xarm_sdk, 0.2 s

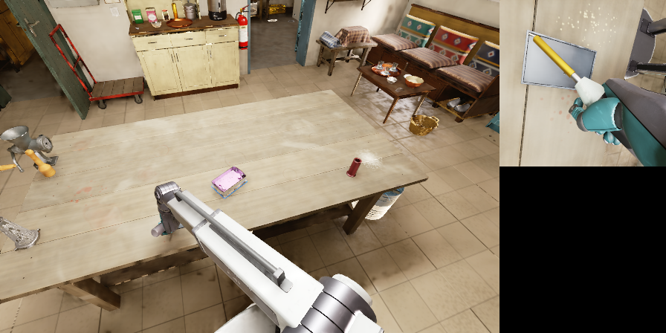R 578 385 34, 22 72 -66, -48 -51 -71, 0, tips 37 65 102, 19 31 75, 5 29 74, -9 25 72, -21 28 72. Base. Camera 30 151 904, 65 -19 -73, -27 -96 0
arm.set_servo_cartesian([577.8, 384.7, 33.5, -132.9, 13.7, -29.2])
arm.set_gripper_position(0)
arm.move_thumb(37.2, 65.0, 102.2)
arm.move_index(19.2, 31.0, 75.4)
arm.move_middle(5.5, 28.8, 73.9)
arm.move_ring(-8.6, 24.9, 72.0)
arm.move_little(-20.6, 27.6, 71.8)
base.move(0.0, 0.0, 0.0)

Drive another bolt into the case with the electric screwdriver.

arm.set_servo_cartesian([573.8, 381.2, 30.3, -139.0, 14.9, -27.4])
arm.move_thumb(34.5, 75.1, 96.3)
arm.move_index(19.3, 30.9, 53.4)
arm.move_middle(5.5, 29.7, 64.0)
arm.move_ring(-9.1, 27.0, 53.0)
arm.move_little(-17.6, 27.8, 46.1)
